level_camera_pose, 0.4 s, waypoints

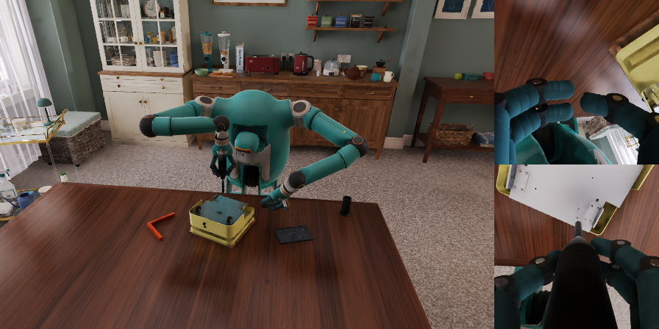R -101 698 1281, 0 100 5, -100 0 0, 22, tips 0 -20 145, 12 21 147, -12 18 146. L 101 861 1247, -47 82 34, -85 -33 -40, 5, tips 0 12 130, 12 -10 131, -12 -11 130. Base. Camera 922, 0 46 89, 100 -1 0
R475675570500600505400500500022t500500500i500500500m500500500 L525715562453582534415467460005t500500500i500500500m500500500 B500500500

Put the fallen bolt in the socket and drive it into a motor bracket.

R475675570500600505400500500008t500530485i500473488m500475488 L538718546479596517424495435005m500500501
